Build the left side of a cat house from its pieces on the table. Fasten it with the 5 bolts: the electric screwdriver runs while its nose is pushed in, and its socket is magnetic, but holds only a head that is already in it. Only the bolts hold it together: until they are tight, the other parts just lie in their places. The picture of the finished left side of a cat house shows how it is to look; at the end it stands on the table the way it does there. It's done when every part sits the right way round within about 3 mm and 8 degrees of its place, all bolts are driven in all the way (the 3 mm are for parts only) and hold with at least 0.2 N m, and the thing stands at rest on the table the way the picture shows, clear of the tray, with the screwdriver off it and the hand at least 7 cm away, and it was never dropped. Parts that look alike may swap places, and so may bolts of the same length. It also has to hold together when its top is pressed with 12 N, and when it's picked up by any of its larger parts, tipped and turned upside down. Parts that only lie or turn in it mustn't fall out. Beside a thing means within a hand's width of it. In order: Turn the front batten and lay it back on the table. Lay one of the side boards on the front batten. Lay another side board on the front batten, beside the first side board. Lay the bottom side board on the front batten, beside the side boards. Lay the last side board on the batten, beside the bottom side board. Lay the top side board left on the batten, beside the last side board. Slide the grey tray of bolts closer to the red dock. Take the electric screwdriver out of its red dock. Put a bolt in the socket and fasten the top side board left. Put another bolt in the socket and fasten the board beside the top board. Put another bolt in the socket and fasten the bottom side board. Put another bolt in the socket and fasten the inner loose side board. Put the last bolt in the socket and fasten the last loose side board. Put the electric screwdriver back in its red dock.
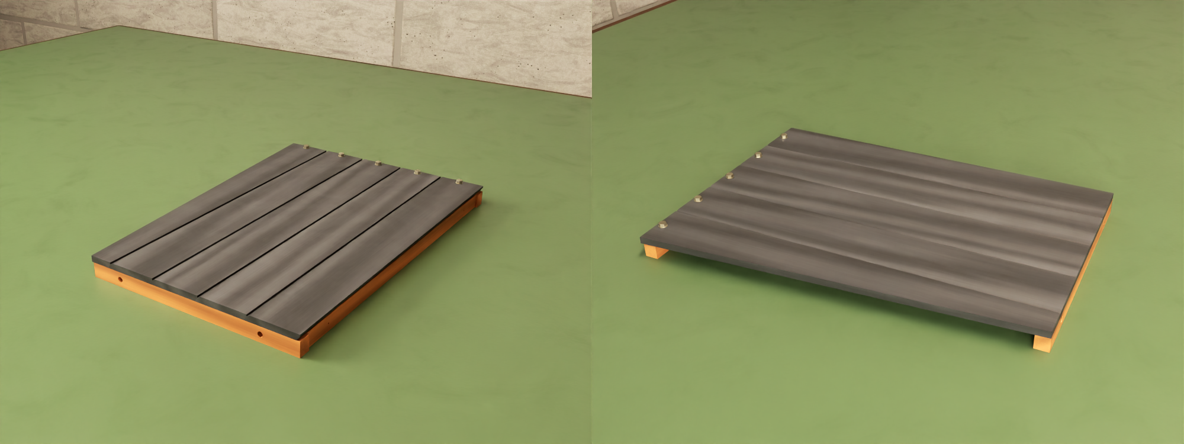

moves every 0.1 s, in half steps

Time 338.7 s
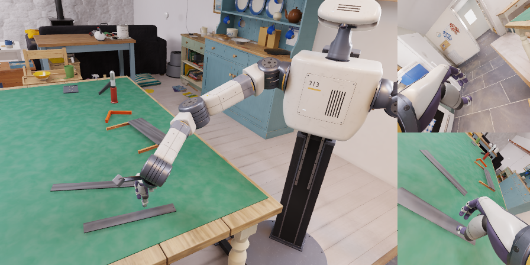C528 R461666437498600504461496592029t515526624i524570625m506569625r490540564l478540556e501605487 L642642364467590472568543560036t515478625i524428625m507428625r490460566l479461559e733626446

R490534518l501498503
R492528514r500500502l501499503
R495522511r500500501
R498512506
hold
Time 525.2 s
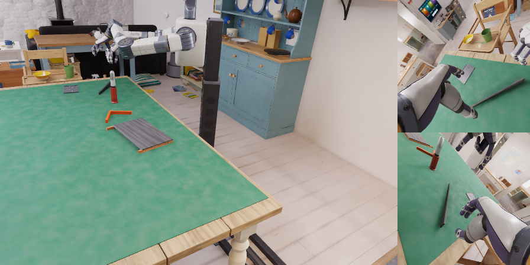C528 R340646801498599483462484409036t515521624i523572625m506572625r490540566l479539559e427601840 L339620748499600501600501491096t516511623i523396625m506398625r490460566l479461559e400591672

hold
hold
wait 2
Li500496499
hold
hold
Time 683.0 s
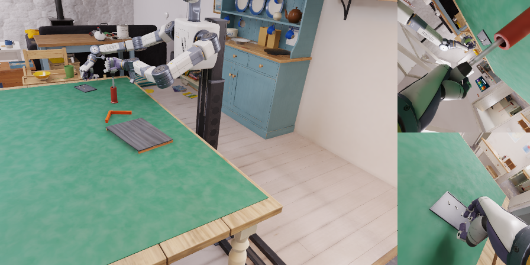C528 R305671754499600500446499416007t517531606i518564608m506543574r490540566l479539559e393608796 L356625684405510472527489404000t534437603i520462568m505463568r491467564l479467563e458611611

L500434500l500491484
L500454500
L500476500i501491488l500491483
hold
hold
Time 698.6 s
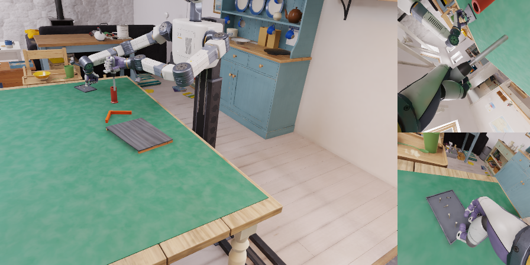C528 R311677738482598499512504599008t517531606i518564607m506543574r490540566l479539559e378611766 L369616647415510448551489415000t535437603i520462568m505463568r491468563l478469560e485604600

R503518493509530510500
R502514494507524509500 Lr499492490
R503510497506516507500 Li501491488m500492488l500492488
R501504498503510503500
R501502498
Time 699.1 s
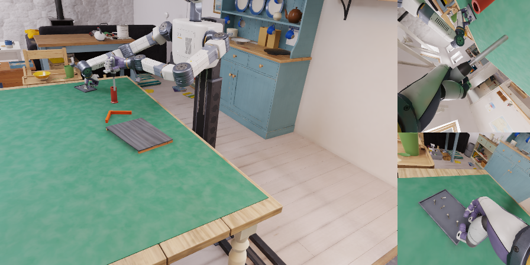C528 R311680737476597508530500595008t517531606i518564607m506543574r490540566l479539559e378615758 L369617647415510448551490415000t535437603i520462568m505463568r491468563l478469560e485604600

hold
hold
Lr500491491
hold
hold
hold
Lm501492488
hold
hold
Li500492488r499491491
hold
Lm500492488
hold
hold
Lr498492490l499492487
hold
hold
Lm499492488
Lr499491491l500492488
hold
hold
hold
hold
Lm500492488
Li501492487
Lr500491491
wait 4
Lm501492488
hold
hold
Lr499491491
hold
Lm500492488
hold
Lr498491491
hold
Lm499492488
hold
Li500491488
hold
hold
hold
Lr499491491l501492487
hold
Lm500492487
Ll499490487
Lr500491491
hold
hold
hold
Lm501492488
Li501492488
hold
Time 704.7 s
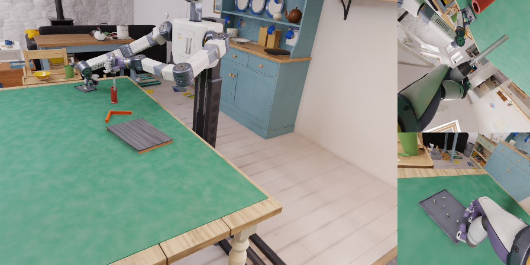C528 R311680737476597508531500595008t517531606i518564607m506543574r490540566l479539559e378615758 L369617647415510448551490415000t535437603i520462568m506463568r491467563l478469560e485604600

R495500502
R485500504502502501500 Lr499492491
R473502508 Lm500492488
R465502511500502500500 Ll498490487
R463504510500502500500
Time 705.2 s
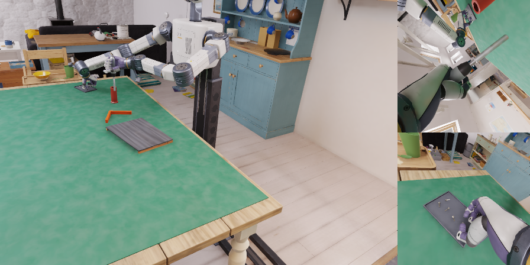C528 R307680739476597509532499595008t517531606i518564607m506543574r490540566l479539559e377614754 L369617647415510448551490415000t535437603i520462568m506463568r491467563l478469560e485604600

R467508510500502500500 Lr498491491
R480514507500502500500 Ll499490487
R489516506 Lm499492488
R496514500
R500512500
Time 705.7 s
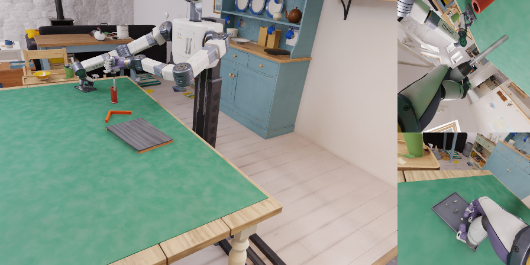C528 R302683740476597510533499594008t517531606i518564607m506543574r490540566l479539559e376614746 L369617647415511448551490415000t535437603i520462568m505463568r490467563l478469560e485604600

R500508500
R502508501
Lr499491491
hold
R500508500
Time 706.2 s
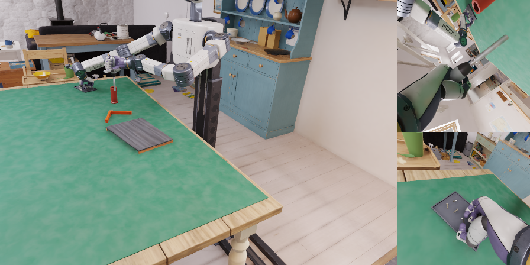C528 R302684740476597509533500594007t518531606i518564607m506543574r490540566l479539559e376614746 L369616647415510448551490415000t535437603i520462568m505463568r490467563l478469560e485604600

Rt500504501i501496501 Lm500492488
Rt500501500i500499500 Lr500491491
Rt500504499i500496499m500501498r500500497l500500498
Rt500505498i500495498m501500497
R502508501m501500497r500500497l501500497 Ll500490487
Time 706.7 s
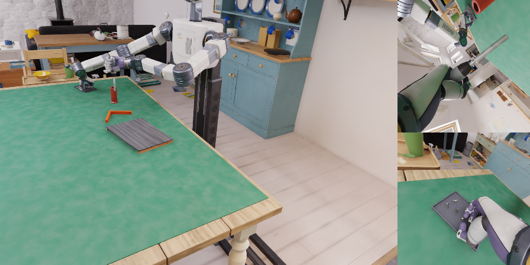C528 R301684740476597509533500594003t518534605i518560607m506543572r490540564l479539558e376614746 L369616647415510448551490415000t535437603i520462568m505463568r491467563l478469560e485604600

Rt500504499m500500497r500500497
Rt500504499i500498499m500500497r500500497l501501498
Rm500500497r500500497l500500498 Ll499491487
Rt500503500i500498500m500500497r500500497l500500498 Li500491488r499492491
Rt500502500i500498500m500500497l500500498
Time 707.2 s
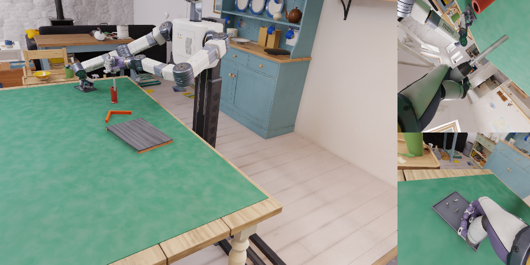C528 R302684740476597509533499594000t518539604i519556605m507543567r490540560l479540555e376614746 L369616647415510448551490415000t535437603i520462568m505463568r491467563l478469560e485604600

Rt500502500m500500497r500501497l500501498
Ri500498500l500501498 Lm501492488
Rt500502500m500501498r500501498l500501498
Ri500498500r500501498
Rm500501499l500501499 Lr499491491
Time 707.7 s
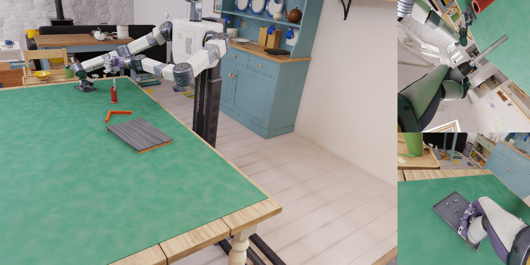C528 R302684740476597510533499594000t519541604i519554605m507544564r490541557l479541552e376614746 L369616647415510448551490415000t535437603i520462568m506463568r491467563l478469560e485604600

Ri500498500m500501499r500501499
Rt500503500r499502499 Lm500492488
hold
Rt500503499i501497499
Rt500505498i501495498m500500501 Lr498492491
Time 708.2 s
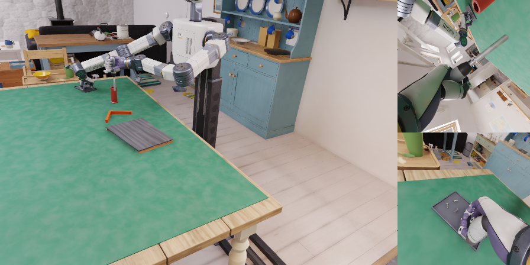C528 R302684740476597510533499594000t519541605i519554606m507545562r490543556l478542551e376614746 L369616647415510448551490415000t535437603i520462568m506463568r491467563l478469560e485604600

Rt501510495i502491495r500500501l500500501
Rt501514492i502487492
Lm499492488l500492487
Ri501486491r500500499l501500500
R502500501t502514491m500500499
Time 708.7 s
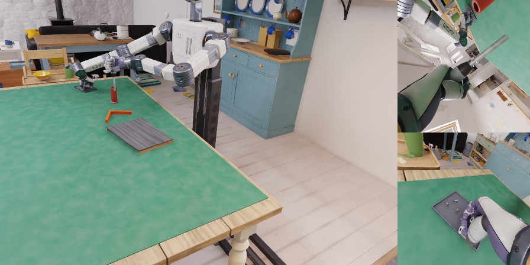C528 R302684740476597510533499594000t518542605i519554607m507545563r490543556l478542552e376614746 L369616647415510448551490415000t535437603i520462568m505463568r490467563l478469560e485604600

R502494501l500500499 Li501491488r499491491
R502486501
R500476500
R500470500 Lm500492488r500491491
R500466500
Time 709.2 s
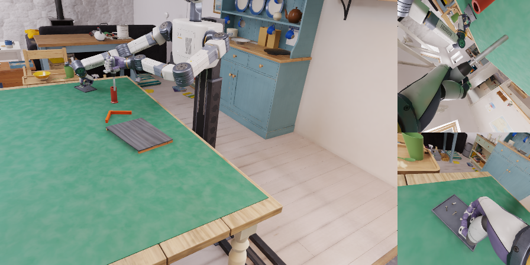C528 R302679740476597510533499594000t518542605i519554607m507545562r490543556l478542551e375613749 L369616647415510448551490415000t535437603i520462568m505463568r491467563l478469560e485604600

R500466500e493484521
R500466500
R502476501
hold
hold
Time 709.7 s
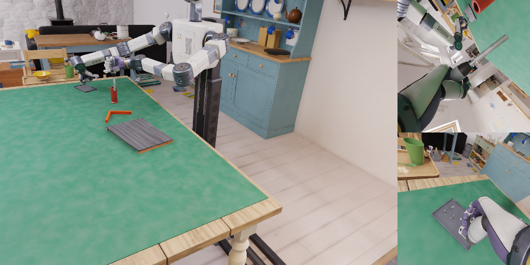C528 R302673740476597510533499594000t518542605i519554607m507545562r490543556l478542551e374611752 L369616647415510448551490415000t535437603i520462568m505463568r491467563l478469560e485604600

hold
hold
Lr499491491
Lm501492488
hold
Ll500492488
hold
Lm500492488r498491491
hold
hold
hold
hold
hold
Lm499492488
Lr499491491
hold
hold
hold
Rt503514491 Lm500492488
hold
hold
hold
Lr500491491
hold
hold
hold
hold
hold
Lr499491491
hold
hold
Lm501492488
hold
hold
Lm500492488r498491491
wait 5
Lr499491491
hold
hold
Lm499492488
hold
hold
hold
hold
Lm500492488
Rt504514491
Lr500491491
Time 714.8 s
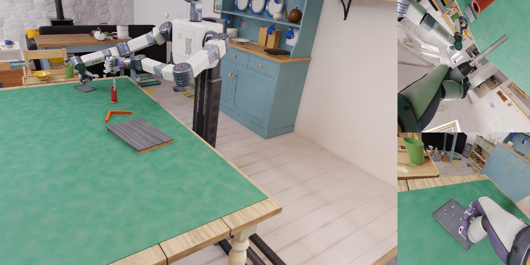C528 R302674740476597510533499594000t518541605i519554607m507545562r490543556l478542551e374611752 L369617647415510448551490415000t535437603i520462568m505463568r491467563l478469560e485604600

hold
hold
hold
hold
Lr499491491
R501500498500498500500 L501500498503498499500
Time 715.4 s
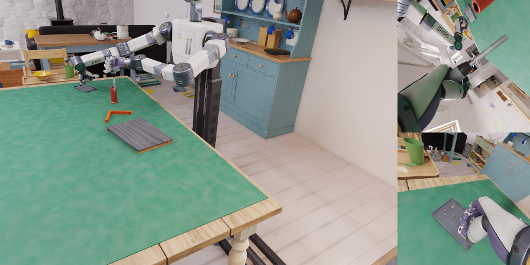C528 R302674740476597510533499594000t519541605i519554607m507545562r490543556l478542551e374611752 L369617647415511448551490415000t535437603i520462568m505463568r491467563l478469560e485604600

R505498493497494501500 L505500493504494500500
R510496487494490499500 L510500487506488501500
R518492479490484498500 L517502477511482500500
R523490471486476496500t502514491 L522504468515476500500
R529490462482470497500 L529504458517470501500
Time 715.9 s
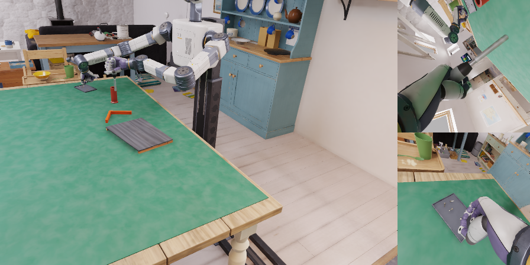C528 R306672734477597499520506598000t519541605i519554607m507545562r490543556l478542551e375611759 L372617641424515437563497422000t535437603i520462568m505463568r491467563l478469560e487608601

R531488457480466496500 L532506455519466502500m501492488r498491491
R532490455480466496500 L532504455519464502500
R535490454480466496500 L530504454519462502500
R535490454479466498500 L529504452519462502500m500492488
R531488457479466498500 L529506452521464502500
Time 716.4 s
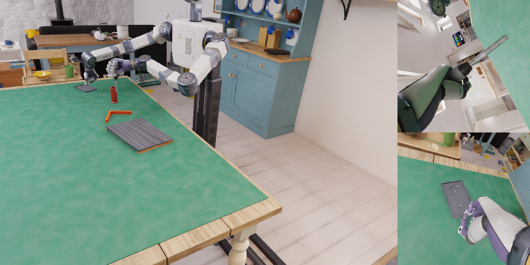C528 R314670722483596476491523597000t519541605i519554607m507545562r490543556l478542551e378609770 L381619629446526420584509446000t535437603i520462568m506463568r490467563l478469560e491617603

R531490457480466496500e506482533 L529504453521464502500e506518511
R533490458480466496500 L529504453521464502500r499491491
R531490457482466497500 L527504453519464502500
R531490457482466497500 L529504453519464502500
R530490454480464496500t501514491 L529504453521464502500
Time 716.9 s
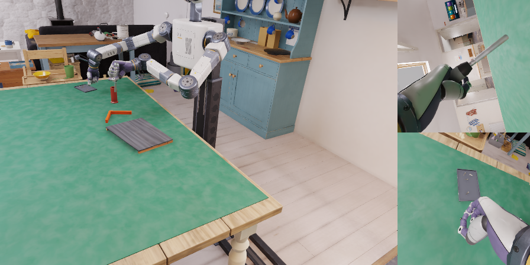C528 R322667710496590458464538585000t519541605i519554607m507545562r490543556l478542551e380605777 L389621616471539413595518476000t535437603i520462568m506463568r491467563l478469560e492621606

R532490455480464496500 L528504449521464502500
R532490455480466496500 L528504449521464502500
R531490452480466496500 L528502449519464502500m499492488
R531492452480466496500 L529502452519464502500e494500504
R531490452479466498500 L527502453519466502500
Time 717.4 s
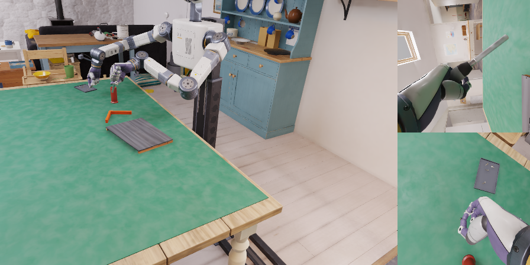C528 R330665698512583445445551566000t519541605i519554607m507545562r490543556l478542551e381604780 L396622605494552415597522507000t535437603i520462568m505463568r491467563l478469560e492624608

R530490454479466498500 L524502458517470501500
R530490454480466496500 L519502467514476502500
R530490454480466496500 L513502475510482502500
R531492452480466496500 L509500484506488501500r500491492
R531492452479466498500 Lm500492488
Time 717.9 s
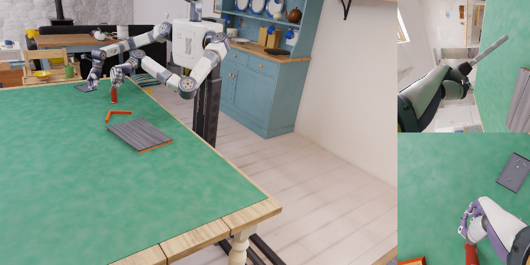C528 R340662685534571438430563534000t519541605i519554607m507545562r490543556l478542551e381605780 L401623597510561422594521528000t535437603i520462568m505463568r491467563l478469560e491624609

R531492452481466498500
R531490452482466497500e498512484
R529490452480466496500 Lr499491492
R529492452480466496500 L500500500501500503500
R529492452479466498500
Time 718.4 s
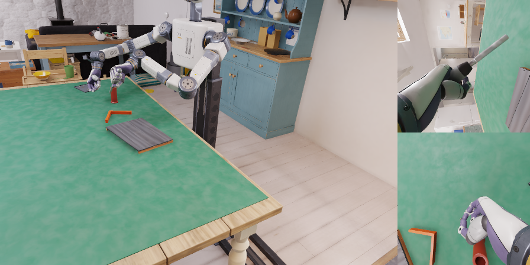C528 R349659673554560441427568501000t519541605i519554607m507545562r490543556l478542551e381609776 L401624597510561422594521528000t535437603i520462568m505463568r491467563l478469560e491624609

R530490450479466498500 Ll499492489
R530492450480466496500
R532490451482466497500
R532490451482466497500
R532490451481466498500 Ll500492489
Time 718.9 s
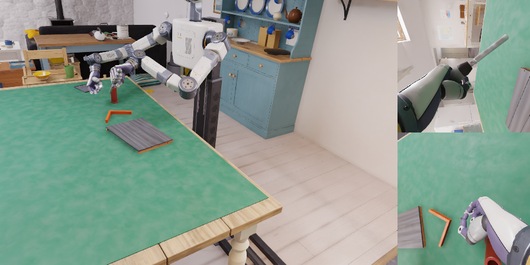C528 R357656660572548451433567468000t519541605i519554607m507545562r490543556l478542551e381616767 L401624597509561422594521528000t535437603i520462568m505463568r491467563l478469560e491624609

R531490448479466498500 Lr498491492
R533490449480466496500
R534490447480464496500
R531492448482466497500
R531492448482466497500
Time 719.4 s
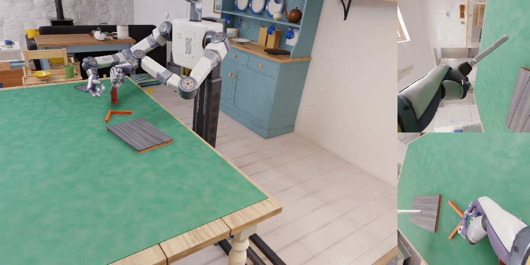C528 R365654649585540465447562442000t519541605i519554607m507545562r490543556l478542551e381622751 L401624597509561422594521528000t535437603i520462568m505463568r490467563l478469560e491624609

R534490447482466497500 Ll501492488
R535490448481466498500
R535490448479466498500
R533490449480466496500 Lr499491491l499490488
R533490449482466497500
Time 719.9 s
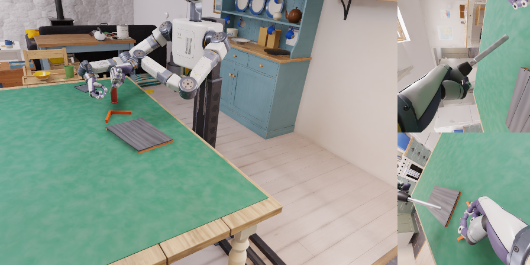C528 R375651635594532489473550418000t519541605i519554607m507545562r490543556l478542551e382624732 L401623597509561422594521528000t535437603i520462568m505463568r490467563l478468560e491624609

R532490451482468497500
R530490456484472497500 Lr500491492
R524492465487478499500
R517494475491484501500
R510498487496490500500 Lm501492489
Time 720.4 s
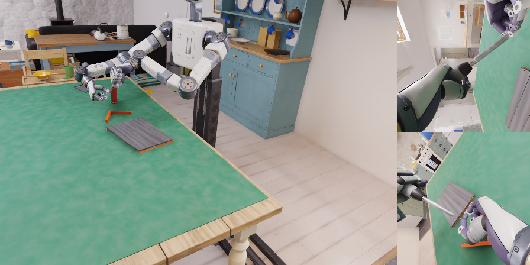C528 R381649627595531505491541409000t519541605i519554607m507545562r490543556l478542551e385620714 L401624597509561422594521528000t535437603i520462568m505463568r491467563l478468560e491624609

hold
R501500498t500514491 Ll499490487
hold
Lm500492488
Lr499491491
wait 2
Lm499492488r498491492
Ri503486490 B501501498
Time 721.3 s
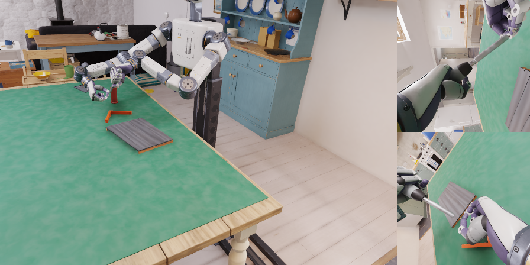C528 R381649626595531505492540409000t519542605i519554607m507545562r490543556l478542551e385620712 L401624597509561422594521528000t535437603i520462568m505463568r491467563l478469560e491624609

B502506487
R500500500 B503514469
B505523452
B507528442
B506530440
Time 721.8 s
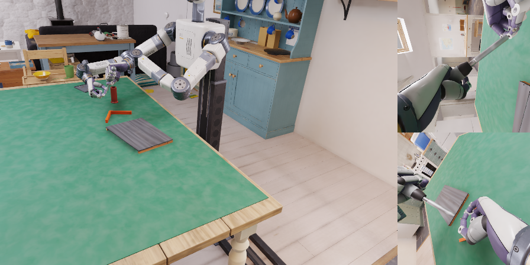C528 R375649637595531491479540411000t519542605i519554607m507545562r490543556l478542551e390620720 L390623604498561421597521514000t535437603i520462568m505463568r490467563l478469560e482624604

B503527444
Lm500492488r499491492 B502522455
B501513472
hold
hold
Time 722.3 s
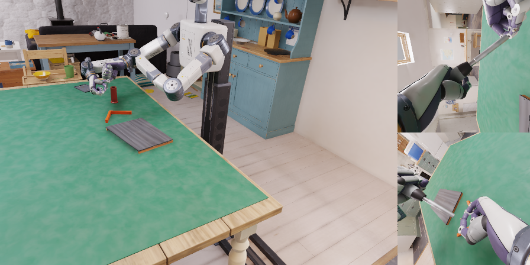C528 R372649645593531480469540414000t519542605i519554607m507545562r490543556l478542551e398620728 L383623612489561422598521503000t535437603i520462568m505463568r490467563l478469560e473624601

Li501492488r500491492
hold
hold
hold
hold
hold
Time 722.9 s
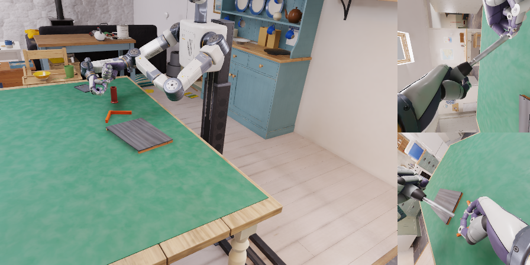C528 R372649646593531481469540414000t519542605i519554607m507545562r490543556l478542551e398620727 L383624612489561422598521503000t535437603i520462568m505463568r491467563l478469560e473624601

hold
Lr499491491
hold
hold
hold
hold
Lr498491492
hold
hold
hold
hold
hold
Lr499491492
hold
hold
Li500492488
hold
Lm501492488
hold
Lr500491492
hold
Lm500492488
hold
hold
hold
Li501492488r499491492
Lm499492488
hold
hold
hold
Lr498491492
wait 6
Ll500490487
Lm500492488r499491491
hold
hold
Lr500491492
hold
Ll499490487
R503498499
R507492499 Lr499491492
R510488498
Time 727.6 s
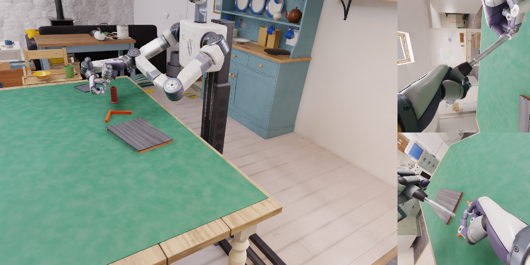C528 R373648645593531481469540414000t519542605i519554607m507545562r490543556l478542551e398620728 L383624612489561422598521503000t535437603i520462568m505463568r491467563l478468560e473624601

R509488495
R505490493
R503490493
R503490493
R504492495 Lm501493487
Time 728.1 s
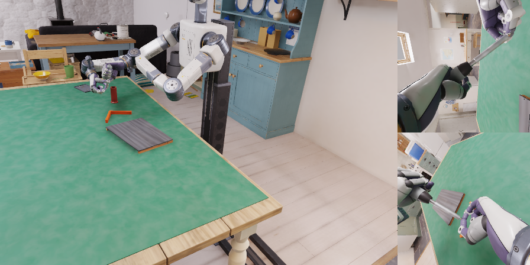C528 R374646644593531481469540414000t519542605i519554607m507545562r490543556l478542551e398620728 L383624612489561422598521503000t535437603i520462568m505463568r491467563l478468560e473624601

R504494495t499514490
R503494497 Lr498491492
R502494496 Lm500492488
R502492496
R502492496
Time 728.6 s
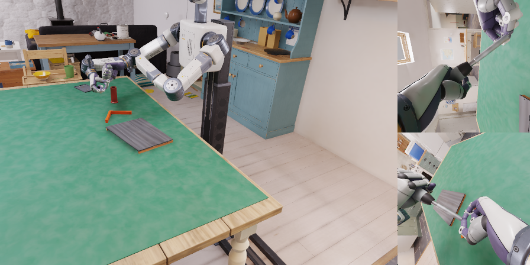C528 R375644643593531481469541414000t517542605i519554607m507545562r490543556l478542551e398620728 L383623612489561422598522503000t535437603i520462568m506463568r490467563l478469560e473624601

R502490496
R504490495 Lr499491492
R504488495t502514491
R504488495
Lm499492488
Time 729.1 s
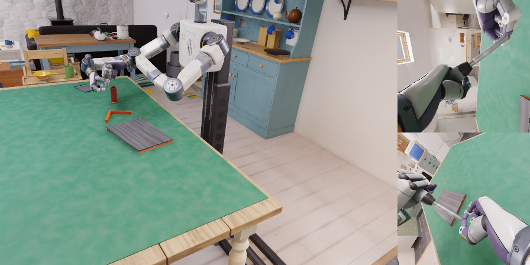C528 R375643643593531481469541414000t517542605i519554607m507545562r490543556l478542551e398620728 L383623611488562423598522503000t535437603i520462568m506463568r490467563l478469560e474624600

hold
hold
hold
hold
R502496496
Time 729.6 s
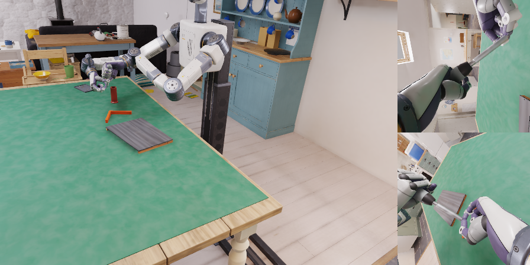C528 R375643643593531480469541414000t517542606i519554607m507545562r490543556l478542551e398620729 L383623611488562423598522503000t535437603i520462568m505463568r490467563l478469560e474624600

R501500498 Li501492487r500491492
R501502498
Rt502514490 Lm500492489
R503498499
Lr499491492
hold
hold
hold
Li501492488
hold
Rt503514490
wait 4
Lr498491492
hold
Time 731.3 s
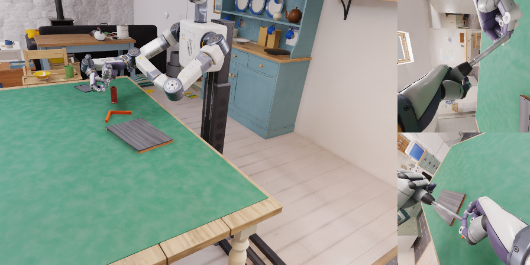C528 R375644643593531481469541414000t517542605i519554607m507545562r490543556l478542551e398620728 L383623611488562422598522503000t535437603i520462568m505463568r491467563l478469560e474624600

hold
Lr499491492
Lm501492489
Li500492488
hold
Lm500492489l499490487
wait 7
Lm499492489
Ri503487491 Lr500491492
hold
Rt504514490 Li501492488
hold
Lr499491492
hold
hold
hold
Lm500492489
hold
hold
hold
hold
hold
hold
Rt503513492i502488493
Rt501505497i501495497 Lr498491492
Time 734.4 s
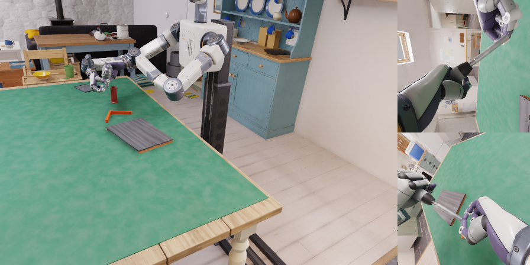C528 R375644643593531481469541414000t517542605i519554607m507545562r490543556l478542551e398620728 L383623611488562422598522503000t535437603i520462568m505463568r491467563l478469560e474624600

Rt500499500i500501500
Rt499497500i499503500
Rt500495500i499505500 Lr499491492
Lm501492488
hold
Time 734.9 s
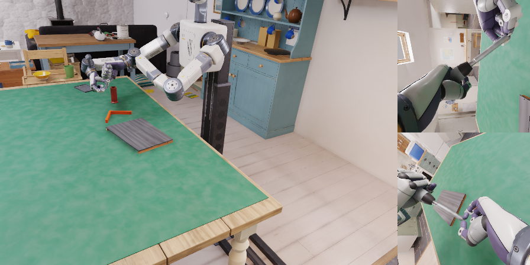C528 R375644643593531481469541414000t517538606i519557607m507545562r490543556l478542551e398620728 L383623611489562422598522503000t535437603i520462568m505463568r490467563l478469560e474624600

R501498498m500500501
Rt500499500
Rt500499500m500499505r500497503l500499501 Lm500492488
Rm500499507r500498506l501498505
R499504502m500499505r500499506
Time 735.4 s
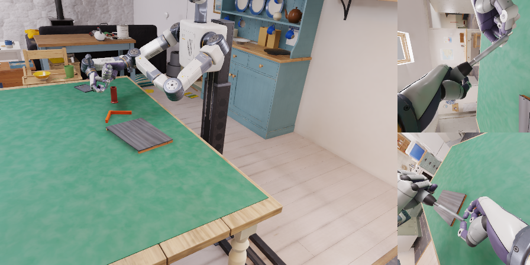C528 R375643642593531481469540414001t517536606i518559607m507544567r490540558l478541552e398620728 L383624612489561422598521503000t535437603i520462568m506463568r491467563l478469560e473624601

R498508506
R496512509t500499501m500500502r500500502l500500502
R495516511i500500501r500500502l500500502 Lm499492488
R495518513m500499503r500500502l501499502
R493518512m500500502r500500502l501499502
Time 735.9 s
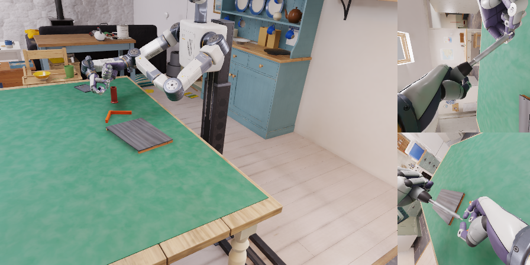C528 R374646645593531481469540414001t517535606i518559608m507543571r490541564l478539557e398620729 L383624612489561422598521503000t535437603i520462568m505463568r490467563l478469560e473624601

R493512510m500500502r500500502l500500502 Lr500491492
Rm500500502l500500502
Rm500500502l500500501
Lr499491492
hold
hold
hold
hold
Lm500492488
Ll500490487
hold
hold
hold
hold
Li501491489l499490487
Lr498491492
hold
hold
hold
Li501492488
Lr499491492
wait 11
Lr500491492
hold
hold
hold
Lr499491492
hold
hold
hold
hold
hold
Li501492487
Lr498491492
hold
hold
Lm501492488
hold
hold
hold
Lm500492488r499491492
hold
hold
Lm499492488
Li500492488
hold
hold
hold
hold
hold
hold
hold
Ll499490488
hold
Li501492488r500491492
